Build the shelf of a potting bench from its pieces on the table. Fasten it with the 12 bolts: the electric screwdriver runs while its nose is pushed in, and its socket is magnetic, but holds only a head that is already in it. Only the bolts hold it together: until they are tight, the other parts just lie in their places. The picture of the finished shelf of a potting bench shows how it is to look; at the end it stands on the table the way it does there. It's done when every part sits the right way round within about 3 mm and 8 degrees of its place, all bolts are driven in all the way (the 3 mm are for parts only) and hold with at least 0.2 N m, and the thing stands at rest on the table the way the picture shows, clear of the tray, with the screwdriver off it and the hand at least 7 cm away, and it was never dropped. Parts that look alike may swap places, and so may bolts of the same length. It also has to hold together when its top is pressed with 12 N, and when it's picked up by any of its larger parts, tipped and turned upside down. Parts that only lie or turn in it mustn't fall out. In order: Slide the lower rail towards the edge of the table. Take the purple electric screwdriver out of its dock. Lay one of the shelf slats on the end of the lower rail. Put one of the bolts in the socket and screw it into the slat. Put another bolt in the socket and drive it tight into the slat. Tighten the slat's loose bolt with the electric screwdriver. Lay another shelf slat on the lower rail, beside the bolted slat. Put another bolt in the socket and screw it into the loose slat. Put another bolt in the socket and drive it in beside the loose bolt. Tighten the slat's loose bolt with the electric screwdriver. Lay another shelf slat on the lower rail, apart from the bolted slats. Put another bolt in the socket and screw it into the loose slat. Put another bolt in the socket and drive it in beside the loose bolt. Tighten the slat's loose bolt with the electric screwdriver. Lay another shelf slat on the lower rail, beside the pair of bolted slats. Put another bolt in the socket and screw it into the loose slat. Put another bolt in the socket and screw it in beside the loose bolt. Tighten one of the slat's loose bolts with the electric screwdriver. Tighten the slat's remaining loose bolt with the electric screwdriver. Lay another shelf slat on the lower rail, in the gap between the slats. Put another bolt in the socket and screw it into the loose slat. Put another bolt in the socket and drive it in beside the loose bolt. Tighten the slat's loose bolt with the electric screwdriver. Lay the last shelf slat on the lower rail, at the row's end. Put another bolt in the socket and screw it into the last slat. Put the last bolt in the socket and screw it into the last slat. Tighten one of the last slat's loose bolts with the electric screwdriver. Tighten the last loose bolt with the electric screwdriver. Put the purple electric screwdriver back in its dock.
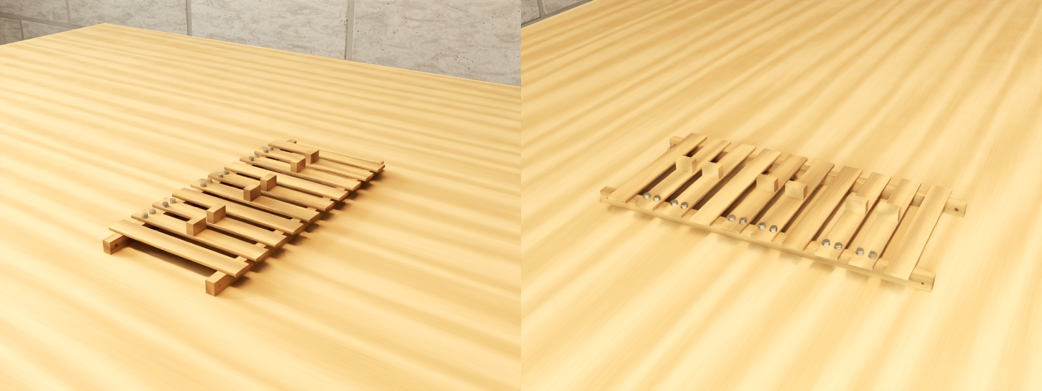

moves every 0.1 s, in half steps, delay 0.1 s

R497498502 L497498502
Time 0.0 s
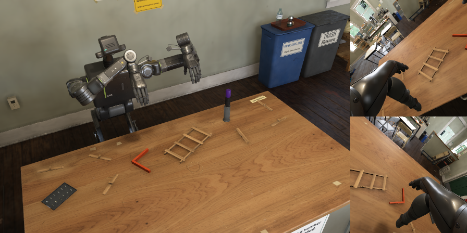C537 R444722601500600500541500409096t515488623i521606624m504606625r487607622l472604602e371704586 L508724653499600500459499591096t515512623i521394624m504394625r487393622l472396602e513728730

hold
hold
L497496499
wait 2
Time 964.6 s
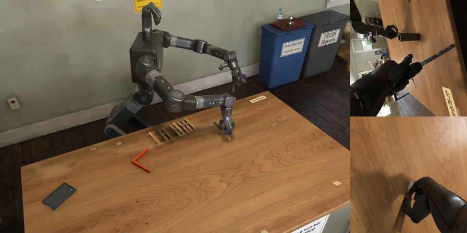C537 R553794609449584517569552451000t518535606i519555607m507544566r490542559l479541554e487723590 L600769692570571490535479591000t564403579i521471572m505473562r489475557l471455574e532732781

R464494509520466511500
R462494510519466510500
R462496510519466510500
R462496510521466509500
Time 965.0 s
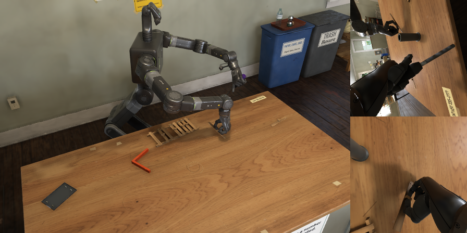C537 R546793610438577514573563475000t518535606i519555607m507544566r490542559l479541554e484723588 L600769692570571490535479591000t564403579i521471572m505473562r489475557l471455574e532732781

R462496510520466507500e486496492
R459496510519464505500
R459496510520464502500
R457498509522464501500
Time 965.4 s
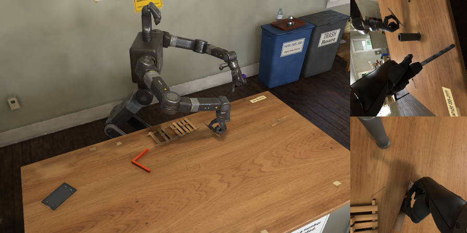C537 R538793611432572509573569502000t518535606i519555607m507544566r490542559l479541554e480723587 L600769692570571490534479591000t564403579i521471572m505473562r489475557l471455574e532732781

R458496508521466500500
R461494509520466498500
R461492509520464498500
R458494511520464498500
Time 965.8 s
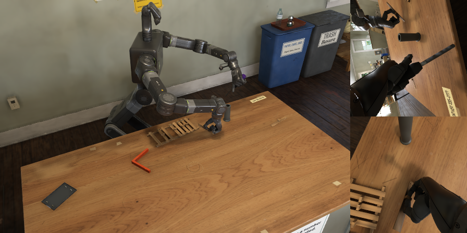C537 R530793612430572502569566529000t518535606i519555607m507544566r490542559l479541554e475723584 L600769692570571490535479591000t564403579i521471572m505473562r489475557l471455574e532732781

R456496512519464496500
R456496512518464494500
R455496510519464493500
R455494510519466493500
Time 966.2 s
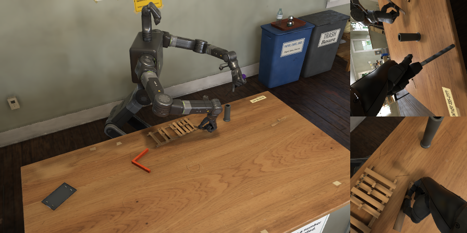C537 R522793613433574494560559553000t518535606i519555607m507544566r490542559l479541554e470723582 L600769692570571490535479591000t564403579i521471572m505473562r489475557l471455574e532732781

R455494510518466492500
R457492509517464490500
R457494509517464490500
R456494507517464490500
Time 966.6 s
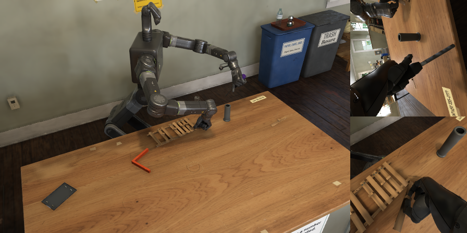C537 R514792615439579488548548573000t518535606i519555607m507544566r490542559l479541554e463722580 L600769692570571490535479591000t564403579i521471572m505473562r489475557l471455574e532732781

R456494507517466490500
R457494509516466488500
R459496510516466488500
R459496510515464486500
